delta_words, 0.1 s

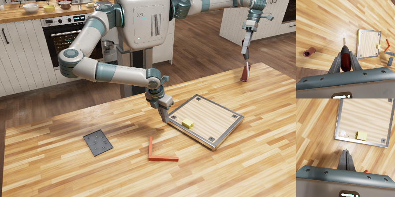R 82 736 844, 25 96 11, 72 -11 -69, 2. L 547 546 1211, -16 93 -32, -53 -36 -77, 32. Camera 820, 0 58 81, 100 0 0

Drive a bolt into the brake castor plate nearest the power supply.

R right 71 up 6 away 21 tipaway 7 cw 5 tipright 4 close 2 L left 36 down 2 near 46 tipnear 5 cw 27 tipright 10 close 10
